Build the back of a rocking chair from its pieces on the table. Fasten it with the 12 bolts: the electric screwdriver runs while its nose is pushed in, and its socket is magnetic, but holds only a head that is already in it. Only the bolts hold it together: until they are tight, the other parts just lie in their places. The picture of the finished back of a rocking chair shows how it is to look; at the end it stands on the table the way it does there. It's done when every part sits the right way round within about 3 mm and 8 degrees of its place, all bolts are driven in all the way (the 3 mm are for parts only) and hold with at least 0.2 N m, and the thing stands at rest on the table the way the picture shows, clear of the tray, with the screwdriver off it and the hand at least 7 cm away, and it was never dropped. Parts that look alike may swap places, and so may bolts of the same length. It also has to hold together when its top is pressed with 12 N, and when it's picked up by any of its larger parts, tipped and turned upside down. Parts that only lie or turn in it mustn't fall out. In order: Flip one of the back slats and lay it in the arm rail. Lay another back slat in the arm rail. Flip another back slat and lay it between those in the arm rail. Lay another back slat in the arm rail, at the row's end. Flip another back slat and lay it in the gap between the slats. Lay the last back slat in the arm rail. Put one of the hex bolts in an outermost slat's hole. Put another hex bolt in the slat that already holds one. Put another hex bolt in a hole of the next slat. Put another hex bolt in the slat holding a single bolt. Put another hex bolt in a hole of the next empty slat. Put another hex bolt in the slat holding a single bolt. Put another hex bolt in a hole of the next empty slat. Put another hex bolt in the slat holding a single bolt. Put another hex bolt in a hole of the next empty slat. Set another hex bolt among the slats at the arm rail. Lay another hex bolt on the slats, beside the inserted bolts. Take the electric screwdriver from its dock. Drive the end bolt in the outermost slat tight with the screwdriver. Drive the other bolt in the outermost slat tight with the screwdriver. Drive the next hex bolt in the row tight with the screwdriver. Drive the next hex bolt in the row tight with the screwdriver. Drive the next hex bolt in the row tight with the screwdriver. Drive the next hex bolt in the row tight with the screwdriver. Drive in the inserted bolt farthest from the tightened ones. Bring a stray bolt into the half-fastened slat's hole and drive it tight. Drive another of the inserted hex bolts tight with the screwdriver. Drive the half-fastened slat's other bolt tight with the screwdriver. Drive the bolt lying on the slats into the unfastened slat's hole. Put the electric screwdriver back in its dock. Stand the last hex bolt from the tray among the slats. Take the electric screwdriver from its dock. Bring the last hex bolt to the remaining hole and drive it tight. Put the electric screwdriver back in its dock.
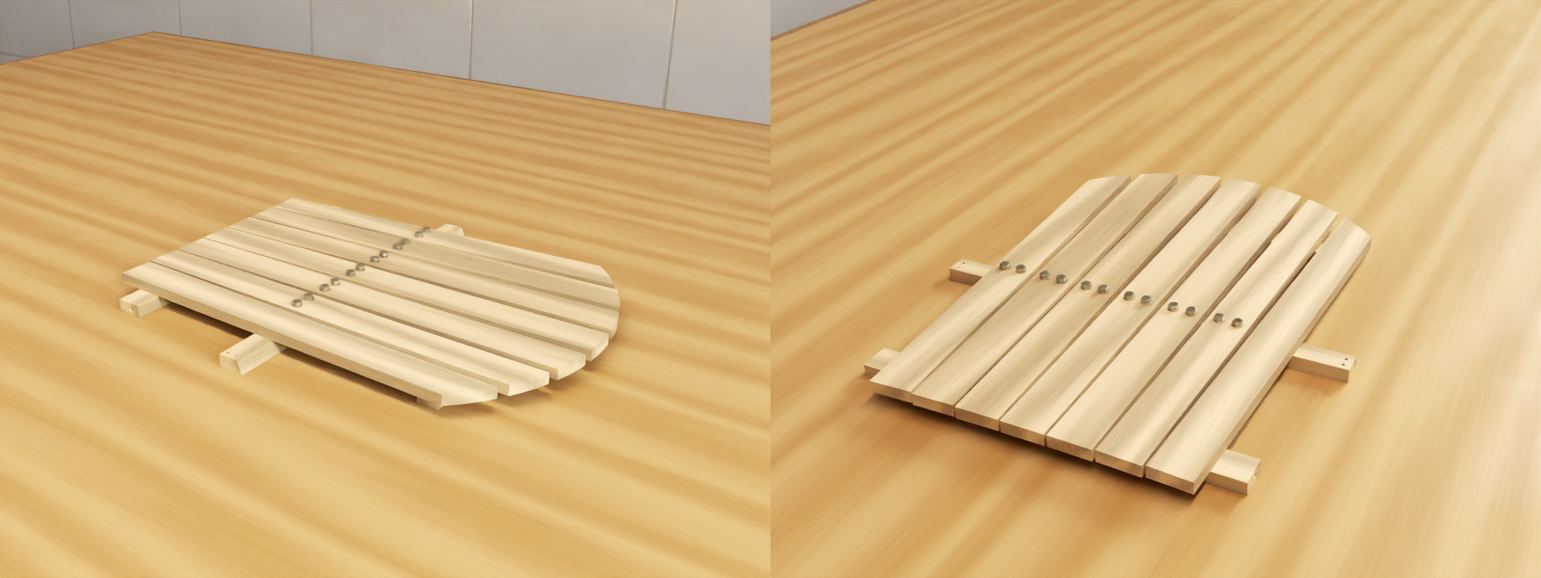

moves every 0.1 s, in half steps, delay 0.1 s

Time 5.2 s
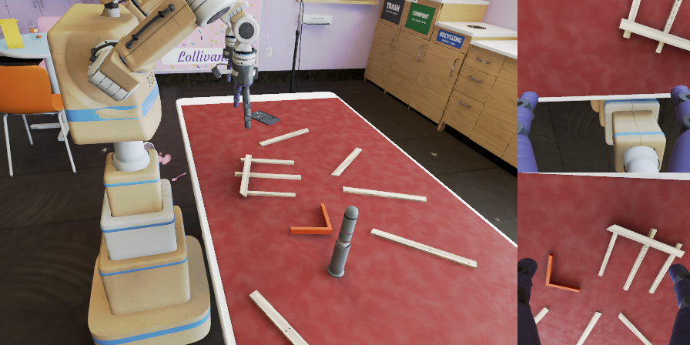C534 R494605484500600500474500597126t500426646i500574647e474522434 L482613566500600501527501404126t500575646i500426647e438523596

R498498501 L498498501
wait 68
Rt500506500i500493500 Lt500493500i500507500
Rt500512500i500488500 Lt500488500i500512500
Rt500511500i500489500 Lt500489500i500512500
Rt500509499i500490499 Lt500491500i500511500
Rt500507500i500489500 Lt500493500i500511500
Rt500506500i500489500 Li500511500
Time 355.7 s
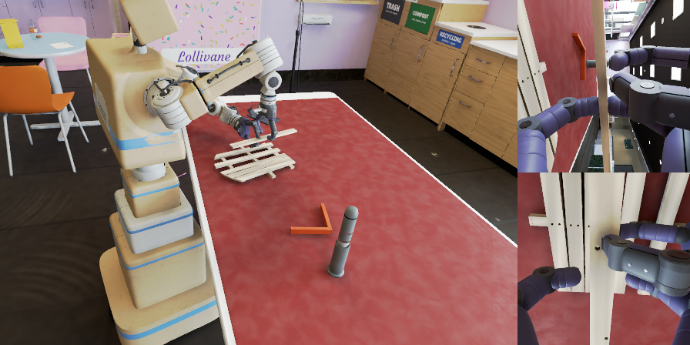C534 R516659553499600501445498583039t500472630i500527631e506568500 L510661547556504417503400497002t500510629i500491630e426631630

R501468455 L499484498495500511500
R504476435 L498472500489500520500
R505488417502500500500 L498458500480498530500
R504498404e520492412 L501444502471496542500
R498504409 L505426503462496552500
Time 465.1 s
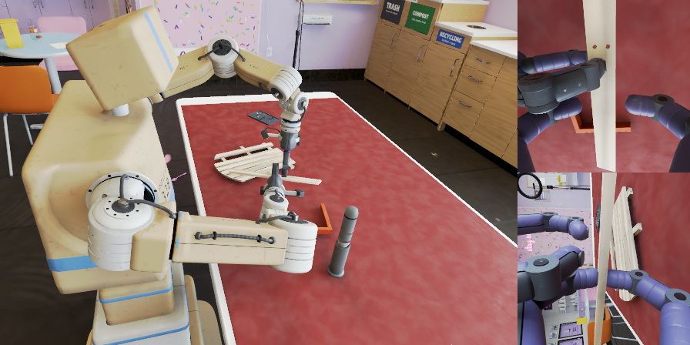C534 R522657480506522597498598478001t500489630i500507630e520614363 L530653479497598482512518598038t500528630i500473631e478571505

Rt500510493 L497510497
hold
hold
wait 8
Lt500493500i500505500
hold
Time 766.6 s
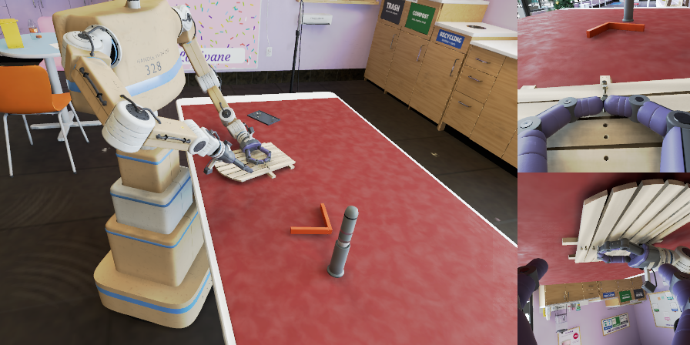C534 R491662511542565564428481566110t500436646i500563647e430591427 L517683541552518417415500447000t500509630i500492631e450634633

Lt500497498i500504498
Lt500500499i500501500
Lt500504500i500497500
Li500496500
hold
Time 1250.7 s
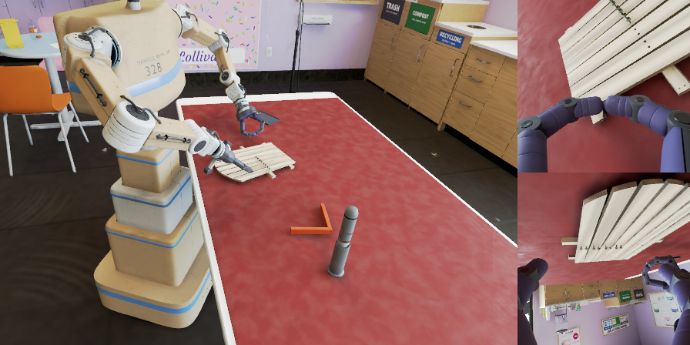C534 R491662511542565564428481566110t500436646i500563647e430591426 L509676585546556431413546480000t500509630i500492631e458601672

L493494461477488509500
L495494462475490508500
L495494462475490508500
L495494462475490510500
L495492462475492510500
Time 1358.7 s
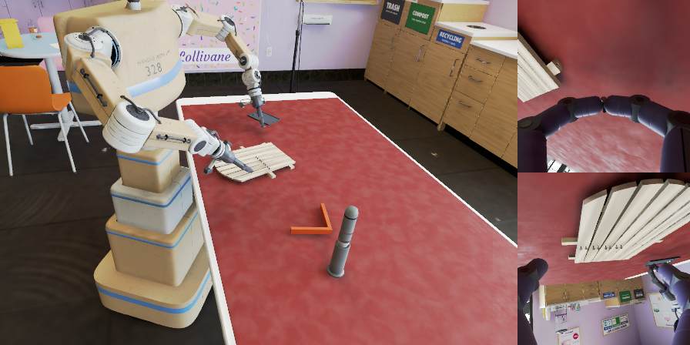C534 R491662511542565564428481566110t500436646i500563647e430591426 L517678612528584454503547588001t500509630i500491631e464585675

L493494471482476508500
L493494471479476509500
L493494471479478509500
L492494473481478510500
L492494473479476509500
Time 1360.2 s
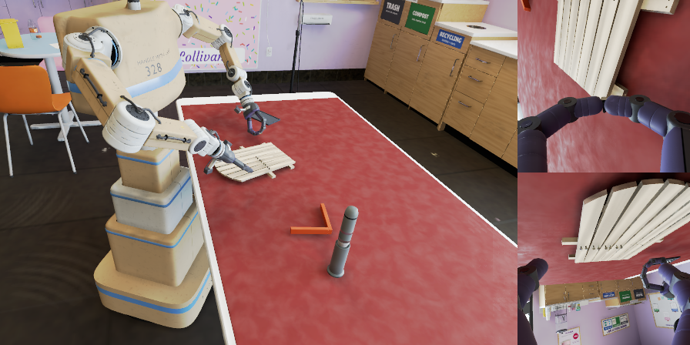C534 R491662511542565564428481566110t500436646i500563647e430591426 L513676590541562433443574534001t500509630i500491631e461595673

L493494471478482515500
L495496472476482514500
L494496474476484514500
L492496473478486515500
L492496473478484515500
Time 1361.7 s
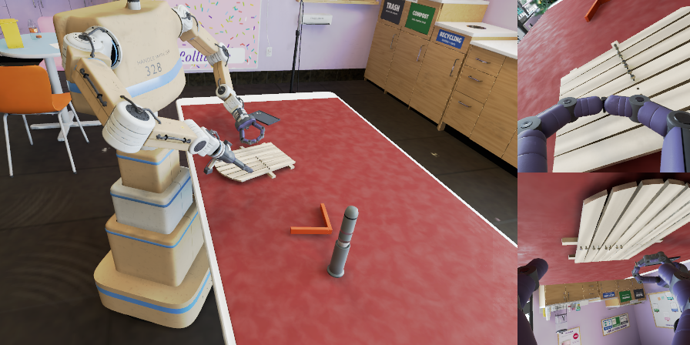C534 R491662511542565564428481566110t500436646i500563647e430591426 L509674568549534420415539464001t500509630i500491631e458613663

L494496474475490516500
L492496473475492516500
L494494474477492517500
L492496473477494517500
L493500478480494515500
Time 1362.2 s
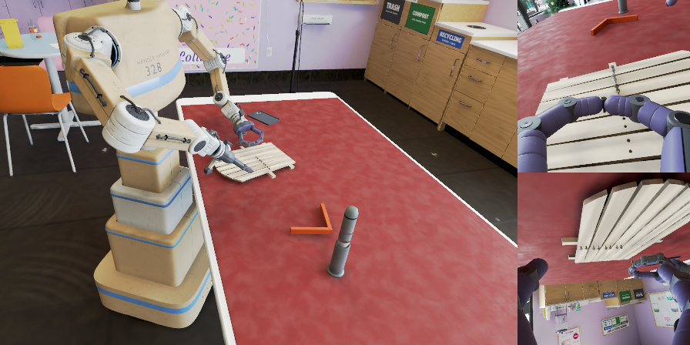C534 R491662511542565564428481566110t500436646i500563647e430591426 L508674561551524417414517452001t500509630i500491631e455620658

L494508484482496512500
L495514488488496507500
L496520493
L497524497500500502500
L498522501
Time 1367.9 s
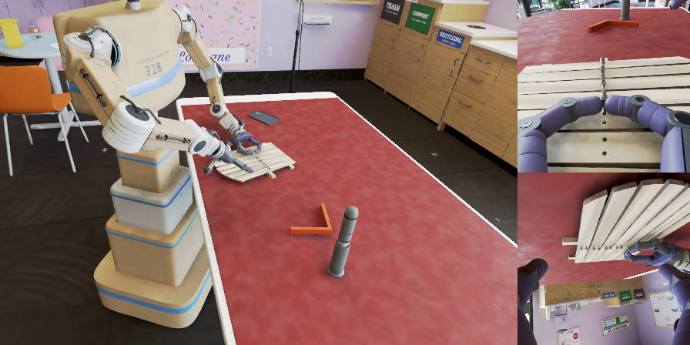C534 R491662511542565564428481566110t500436646i500563647e430591426 L507682556552518416415500447001t500509630i500491631e451628649

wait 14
L500498502
hold
L498498500
L498498500
hold
hold
hold
hold
hold
hold
hold
hold
hold
hold
hold
L498498500
L498500500
L498502500
hold
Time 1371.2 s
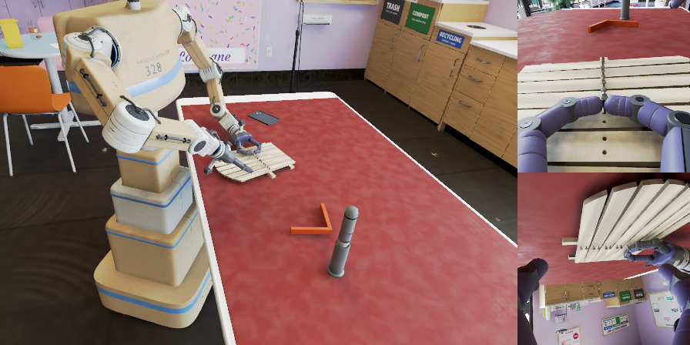C534 R491662511542565564428481566110t500436646i500563647e430591426 L507682556552518416415500447001t500509630i500491631e451628649

Lt500496498
Lt500496497i500507496
Lt500497498i500505498
hold
hold
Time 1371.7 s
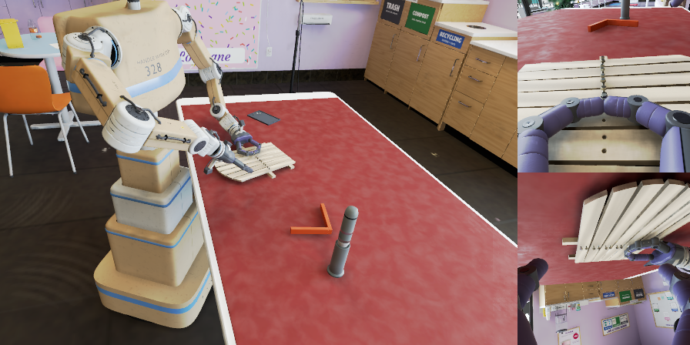C534 R491662511542565564428481566110t500436646i500563647e430591426 L507683556552518416415500447000t500507629i500494629e451628648

Li500504498
Lt500499499i500502499
Lt500501500i500499500
Lt500503500i500497500
Lt500504500i500495500
Li500495500
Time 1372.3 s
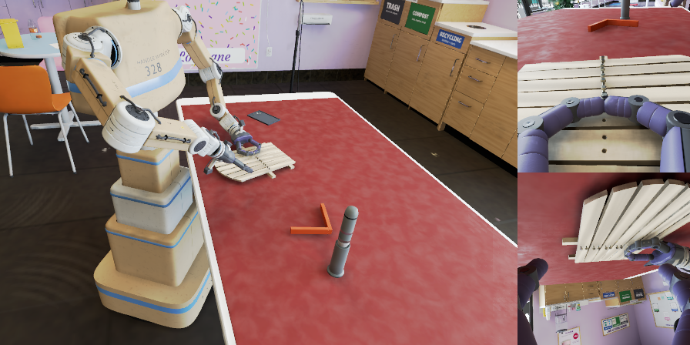C534 R491662511542565564428481566110t500436646i500563647e430591426 L507683556552518416415500447000t500508629i500494630e451628648

Li500496501
Lt500501501
Lt500503501i500497501
hold
Lt500502500
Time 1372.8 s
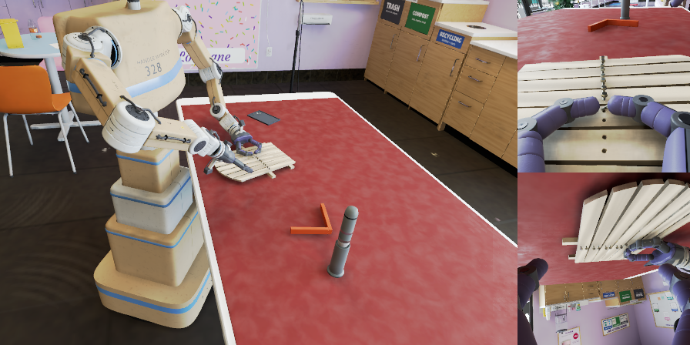C534 R491662511542565564428481566110t500436646i500563647e430591426 L507683556552518416415500447007t500512630i500488630e451628648

Lt500504500i500496500
Lt500503500
hold
hold
L494486509e506492510
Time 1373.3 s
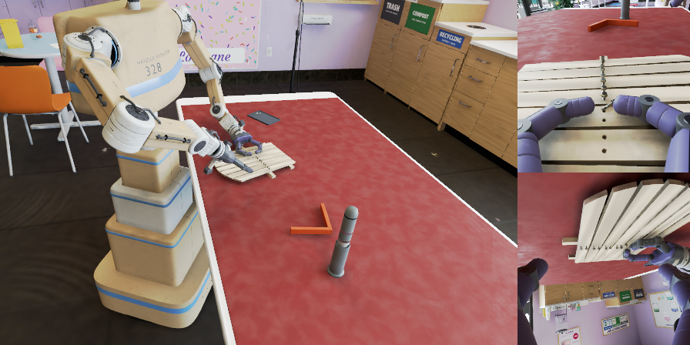C534 R491662511542565564428481566110t500436646i500563647e430591426 L507683556552518416415500447016t500517630i500484631e451628648

L487472519
L487474517
L492486508
L498496501498500500500
L498498500
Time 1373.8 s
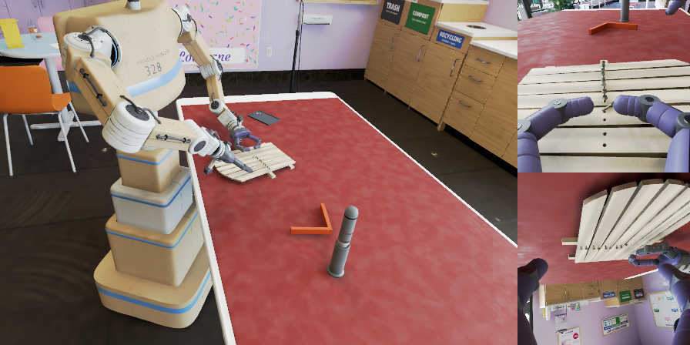C534 R491662511542565564428481566110t500436646i500563647e430591426 L505679559552518417415500447017t500517630i500483631e451625653

hold
hold
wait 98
L500494500t500501500i500499500
L500484500502500499500
L501476502510502494500t500507500i500494500
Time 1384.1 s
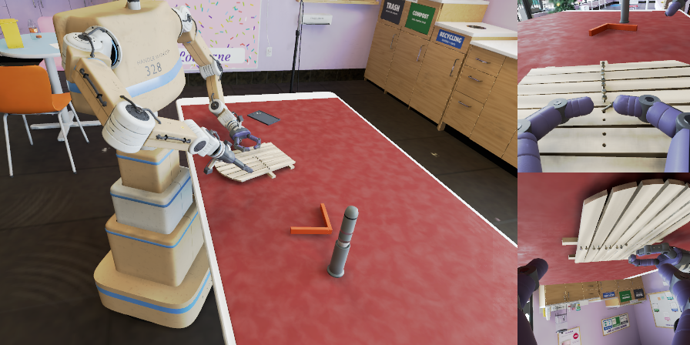C534 R491662511542565564428481566110t500436646i500563647e430591426 L505679559552517416415499447017t500517630i500483631e451626653

L503470503522506485500i500494500
L507470506537508474500t500507500i500493500
L511474507553514464500t500512502i500487502
L515480508562520458500t500505500i500494500e545452520
L515486508569526456500t500508504i500485511
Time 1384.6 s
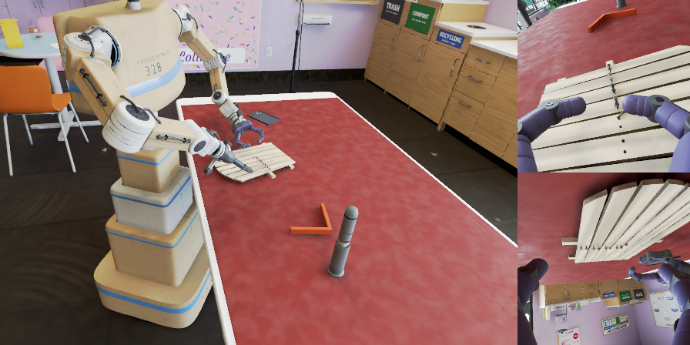C534 R491662511542565564428481566110t500436646i500563647e430591426 L507673560551530420415528456035t500527631i500475631e456618659

L515488506571532456500t500506504i500491507
L515488506570538458500t500514512i500481513
L517488506570540460500t500509510i500494507
L517488506571544464500t500515509i500485506e557452479
L517490506570550468500t500504504i500500502
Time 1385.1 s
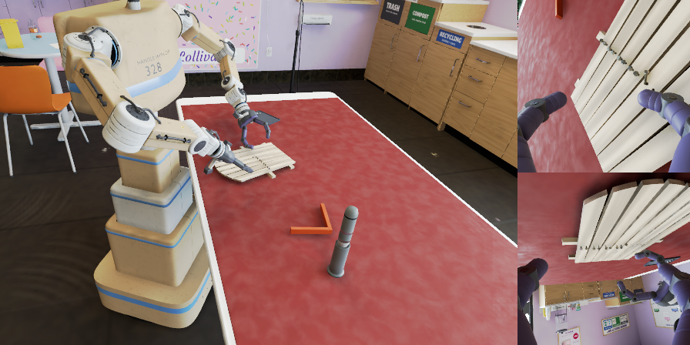C534 R491662511542565564428481566110t500436646i500563647e430591426 L512671563547558433431572514072t500542642i500454645e468607660

L519490507567554472500t500509502i500489501
L517492506564556475500t500516500i500486500
L517490506563558479500t500525500i500476500
L517490504562562483500e564448426
L517490504561564489500
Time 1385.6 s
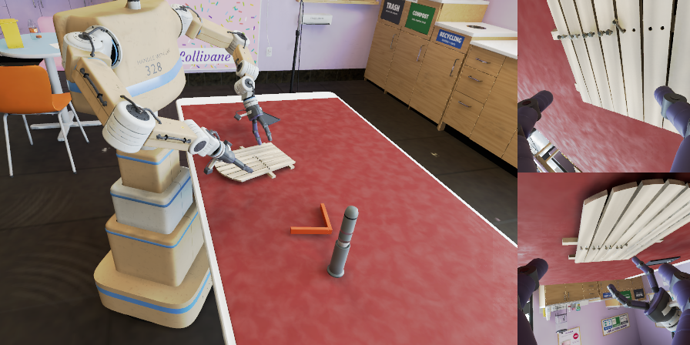C534 R491663511542565564428481566110t500436646i500563647e430591426 L517669565538581454476556579110t500563647i500436647e483595650

L517492504560568492500t500504500
L517492504557570496500t500501500
L516492504556572500500
L514492503552572505500
L512492503549572510500
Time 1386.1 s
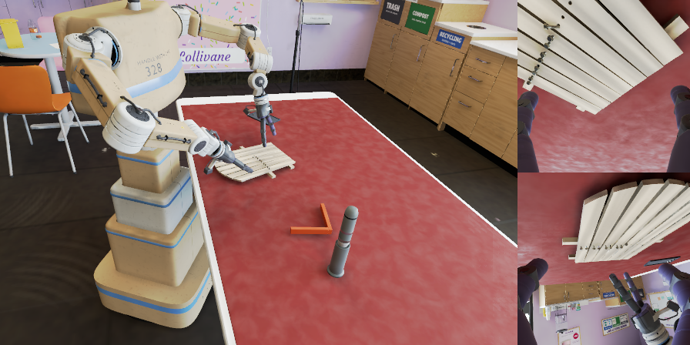C534 R491662511542565564428481566110t500436646i500563647e430591426 L522668568525595481537509593126t500574646i500426647e494583630

L512492503542566513500e509464401
L510492502534556511500
L508494502525540508500
L503496503515526506500
L500498502507512504500
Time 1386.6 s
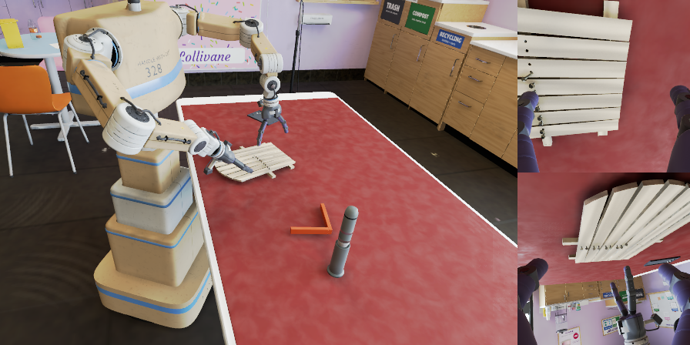C534 R491662511542565564428481566110t500436646i500563647e430592426 L526667569512599505580487558126t500574646i500426647e496575609

hold
hold
hold
hold
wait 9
L497502503
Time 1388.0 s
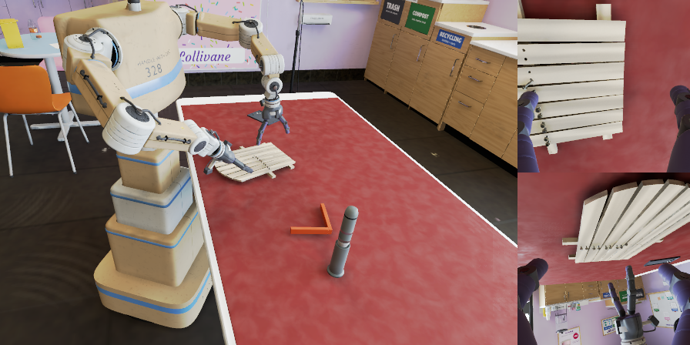C534 R491662511542565564428481566110t500436646i500563647e430592426 L526667569511599508583486553126t500574646i500426647e496574606

L497508503
L495520503
L495534503500502498500
L495542503
L495540503
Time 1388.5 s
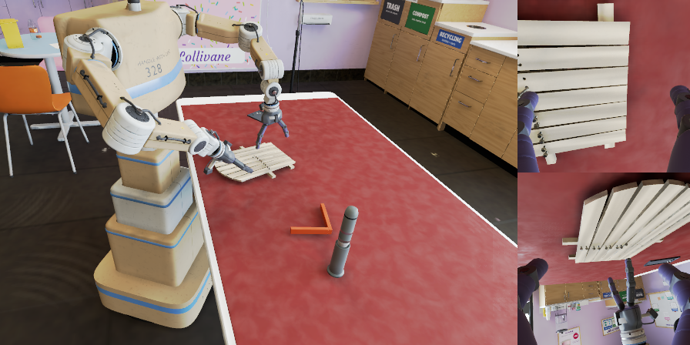C534 R491662511542565564428481566110t500436646i500563647e430592426 L526673569511599508584486553126t500574646i500426647e495577605

L496528501
L498516501
L498506501
hold
hold
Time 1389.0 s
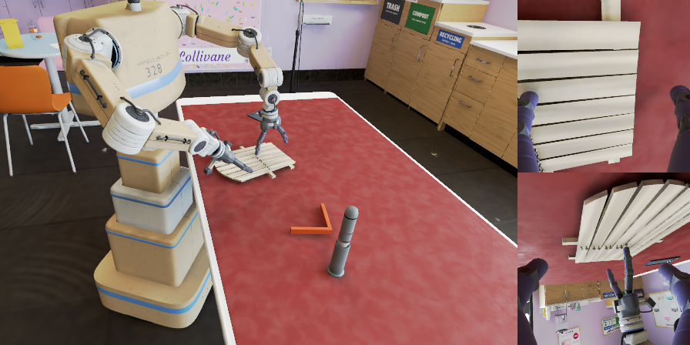C534 R491662511542565564428481566110t500436646i500563647e430592426 L525679569512599508584486553126t500574646i500426647e495582604

hold
hold
hold
hold
hold
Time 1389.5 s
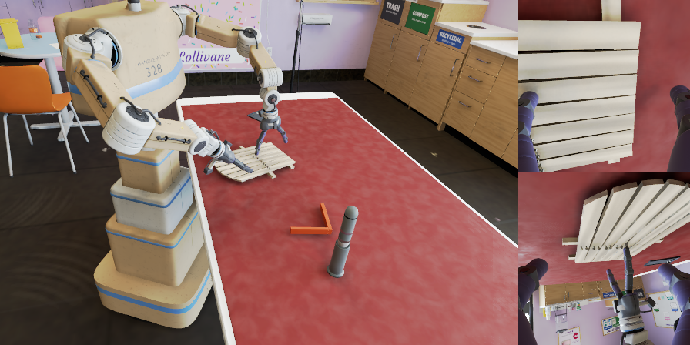C534 R491662511542565564428481566110t500436646i500563647e430592426 L525679569512599508584486553126t500574646i500426647e495582604

hold
hold
L494498499
L492498498
L490496498
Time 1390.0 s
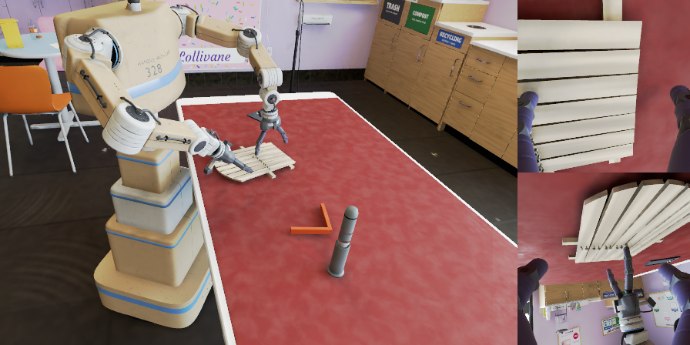C534 R491662511542565564428481566110t500436646i500563647e430592426 L525679569512599508584486553126t500574646i500426647e495582604

L488496497
L488496497
L488498497
L489498495
L489498495
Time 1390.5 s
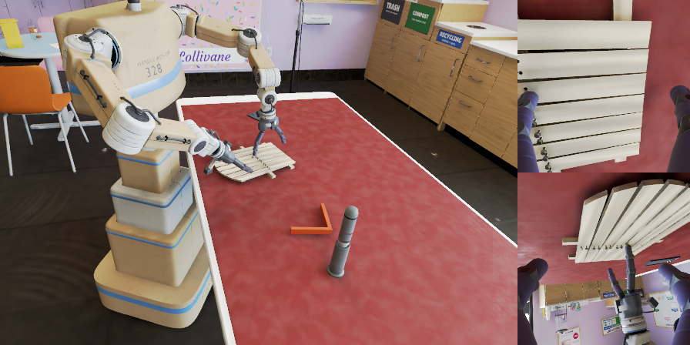C534 R491662511542565564428481566110t500436646i500563647e430592426 L523679567512599508584486553126t500574646i500426647e494582603

L489498495
L489498495
L489500495
L490498498
L492496498
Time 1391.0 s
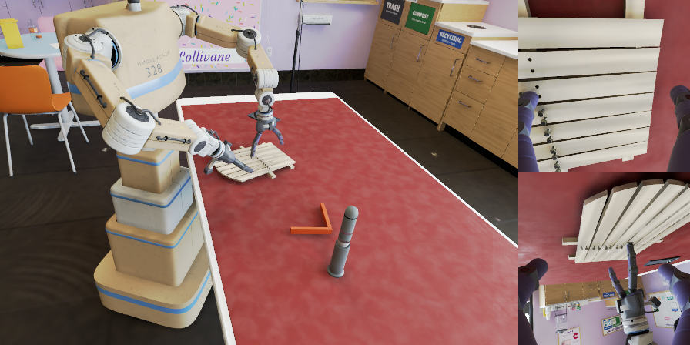C534 R491662511542565564428481566110t500436646i500563647e430592426 L521679566512599508584486553126t500574646i500426647e494583603

hold
hold
L498498501
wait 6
L501494504
L504488507
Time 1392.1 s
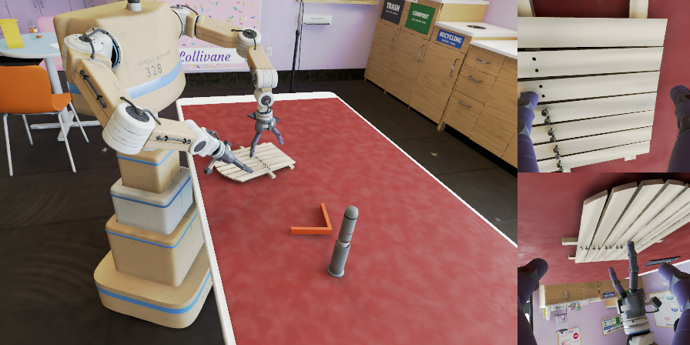C534 R491662511542565564428481566110t500436646i500563647e430592426 L520679565512599508584486553126t500574646i500426647e494583602

L506472508
L506456508
L508448508
L508452508
L505470505
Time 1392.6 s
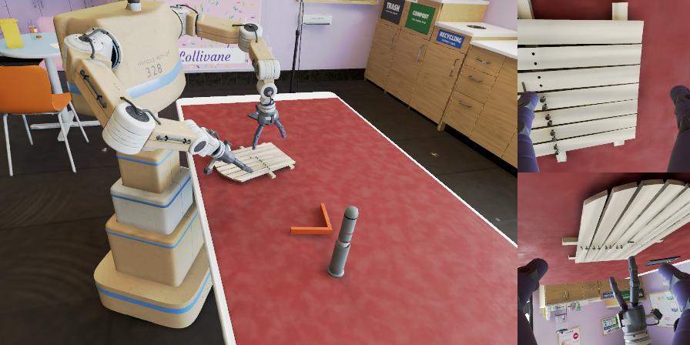C534 R491662511542565564428481566110t500436646i500563647e430592426 L522670567512599508584486553126t500574646i500426647e495578605

L499488504
hold
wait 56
Lt500497500i500504500
L488502497498500501500t500488500i500512500
L478508488497500503500
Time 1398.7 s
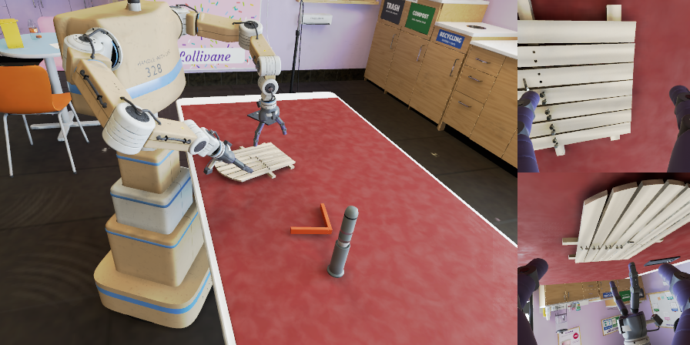C534 R491662511542565564428481566110t500436646i500563647e430592426 L523668567512599508584486553126t500572646i500429647e496576606

L461518476496502507500t500490499i500510499
L443528465494504509500t500493499i500510499
L434532460493504511500t500494500i500511500
L435528463493504513500t500495500i500512500
L446522470493504511500t500494500i500512499
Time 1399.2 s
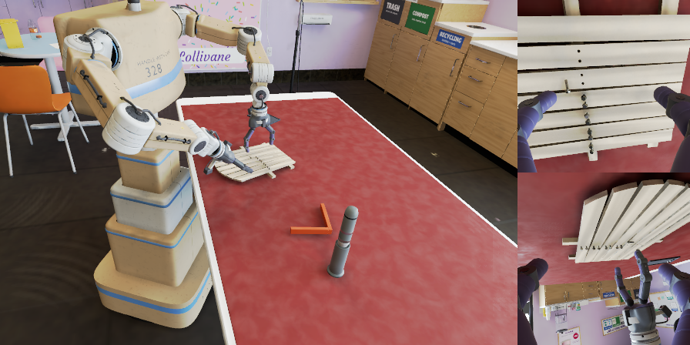C534 R491662511542565564428481566110t500436646i500563647e430592426 L510675559504600503586494551094t500557646i500446647e495580603

L460516479494502507500t500493500i500512495e493510486
L480508491t500492500i500512489
Lt500492500i500513485
Lt500492497i500511489
Lt500492493i500510494
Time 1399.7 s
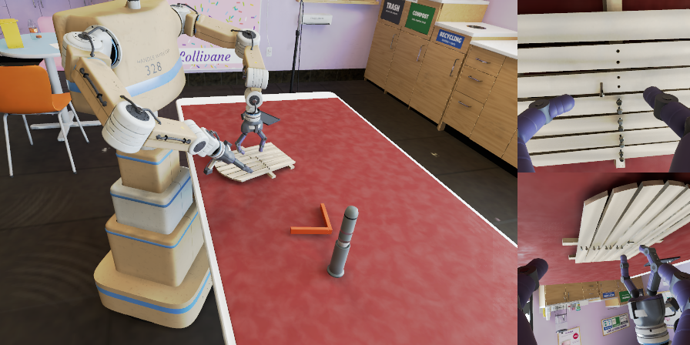C534 R491663511542565564428481566110t500436646i500563647e430591426 L503678554500600500587500550062t500546646i500467634e493583601

Lt500492490i500510498
Lt500488487i500513499
Lt500490490i500513499
Lt500492494i500511500
Lt500494498i500505500
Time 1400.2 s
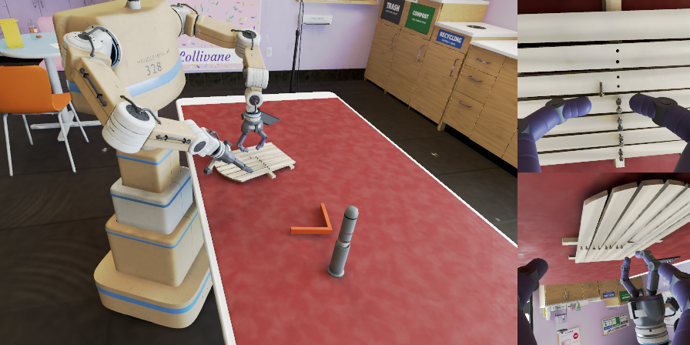C534 R491662511542565564428481566110t500436646i500563647e430591426 L503678554500600500587500550030t500530631i500483630e493583601

Lt500495500i500504500
Lt500495500
Lt500486500
Lt500495498i500505497
Lt500491495i500514492
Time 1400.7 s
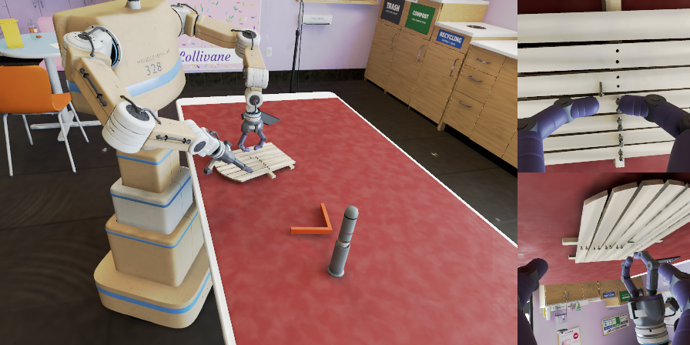C534 R491662511542565564428481566110t500436646i500563647e430591426 L503678555500600500587500550013t500518630i500489630e493583601

Lt500489493i500520487
Lt500488494i500518488
Lt500491497i500508495
Lt500500504i500489506
L496506501500502500500
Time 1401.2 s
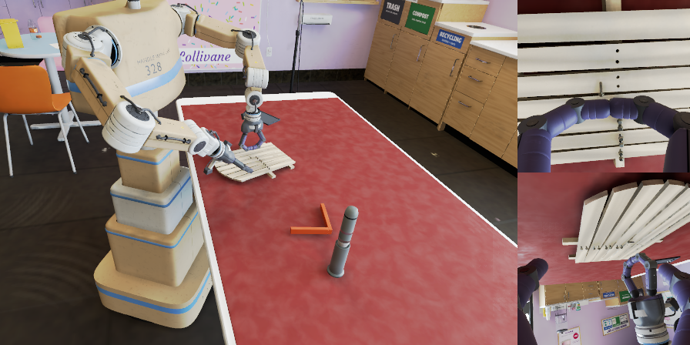C534 R491662511542565564428481566110t500436646i500563647e430591426 L503678555500600500587500550000t500511626i500499625e493583601

L494520500
L494528499
L496524499
L498518501
L498514501
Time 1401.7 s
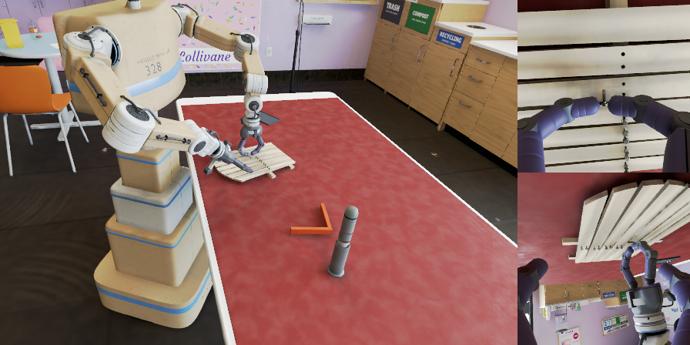C534 R491663511542565564428481566110t500436646i500563647e430591426 L503683554500600500587500549007t500512630i500489630e492586599

L498508501
hold
hold
hold
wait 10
Lt500498500i500501500
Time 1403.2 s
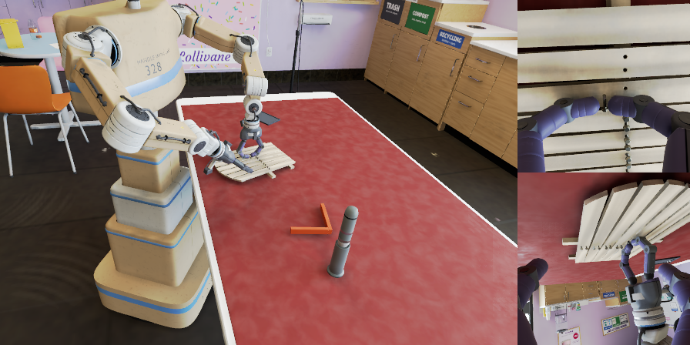C534 R491662511542565564428481566110t500436646i500563647e430591426 L503686554500600500587500549007t500512630i500488630e492588599

Lt500495500i500505500
Lt500495500
Lt500496500i500505500
Lt500501500i500501500
Lt500499499i500503498
Lt500497498i500505497
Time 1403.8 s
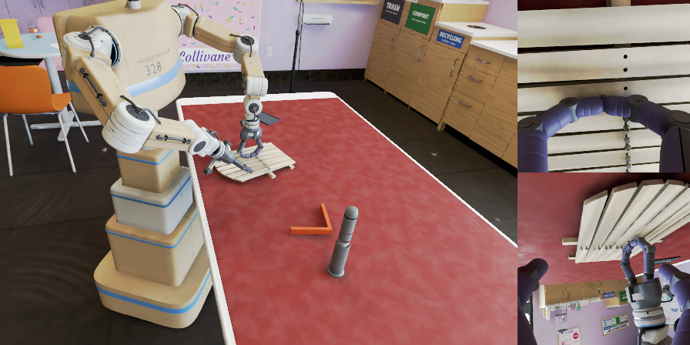C534 R491662511542565564428481566110t500436646i500563647e430591426 L503686554500600500587500549000t500507630i500493631e492588599

hold
hold
hold
hold
hold
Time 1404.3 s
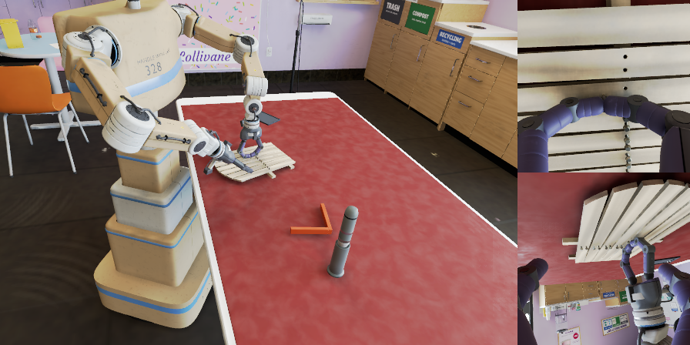C534 R491662511542565564428481566110t500436646i500563647e430591426 L503686554500600500587500549000t500507630i500493630e492588599

L498496501
L498494501
L498490501
L497486503
L497482503t500498499
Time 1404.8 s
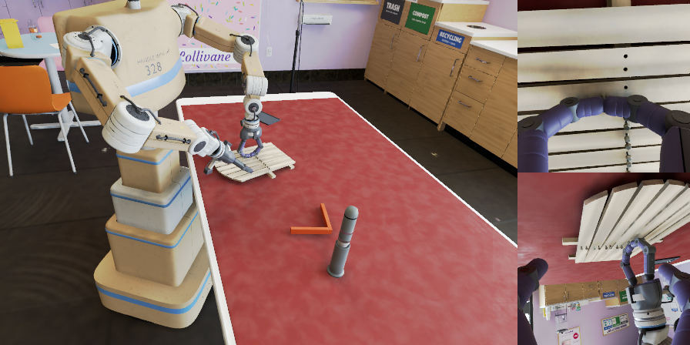C534 R491662511542565564428481566110t500436646i500563647e430591426 L503685554500600500587500549000t500507630i500493630e492588599

L498478501
L500478502
L499486504
hold
hold
